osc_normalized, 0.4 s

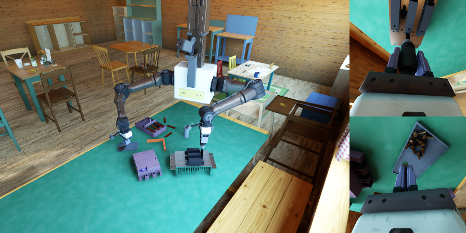R 542 -338 66, -5 2 -100, -38 -92 0, 4. L 536 217 249, 0 -1 -100, -92 -39 0, 37. Base. Camera 1535 409 1024, -80 -30 -53, -36 93 0

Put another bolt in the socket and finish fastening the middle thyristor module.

[0.000, 0.000, 0.000, 0.000, 0.000, 0.000, 1.00, 0.005, -0.002, 0.248, 0.000, 0.000, 0.000, 0.99, 0.000, 0.000, 0.000]
